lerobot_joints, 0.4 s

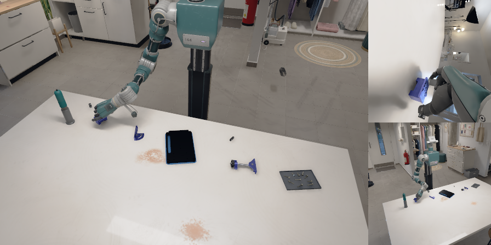R joints -9 23 -2 103 -35 -77 17, 399 -433 47, -26 -71 -65, 94 -35 1, 53, tips 15 0 124, 15 94 125, 6 43 74, -10 40 66, -21 39 60. Torso joints 764. Base. Camera 1220 302 886, -71 -22 -66, -30 95 0
{"j1.pos": -9.0, "j2.pos": 23.1, "j3.pos": -2.3, "j4.pos": 103.3, "j5.pos": -34.7, "j6.pos": -77.0, "j7.pos": 16.6, "grip.pos": 55, "thumb_x.pos": 14.8, "thumb_y.pos": 0.5, "thumb_z.pos": 124.4, "index_x.pos": 14.7, "index_y.pos": 93.6, "index_z.pos": 125.0, "middle_x.pos": 6.2, "middle_y.pos": 43.4, "middle_z.pos": 73.9, "ring_x.pos": -9.5, "ring_y.pos": 39.8, "ring_z.pos": 66.1, "little_x.pos": -21.3, "little_y.pos": 39.0, "little_z.pos": 59.8, "t1.pos": 763.8, "forward.pos": 0.0, "left.pos": 0.0, "turn_left.pos": 0.0}

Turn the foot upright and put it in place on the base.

{"j1.pos": -9.0, "j2.pos": 22.5, "j3.pos": -2.8, "j4.pos": 100.7, "j5.pos": -35.9, "j6.pos": -75.0, "j7.pos": 18.5, "grip.pos": 55, "thumb_x.pos": 14.8, "thumb_y.pos": 0.5, "thumb_z.pos": 124.4, "index_x.pos": 14.7, "index_y.pos": 93.6, "index_z.pos": 125.0, "middle_x.pos": 6.2, "middle_y.pos": 43.4, "middle_z.pos": 74.0, "ring_x.pos": -9.6, "ring_y.pos": 39.8, "ring_z.pos": 65.3, "little_x.pos": -21.0, "little_y.pos": 39.3, "little_z.pos": 59.7, "t1.pos": 763.8, "forward.pos": 0.1, "left.pos": 0.1, "turn_left.pos": 0.0}
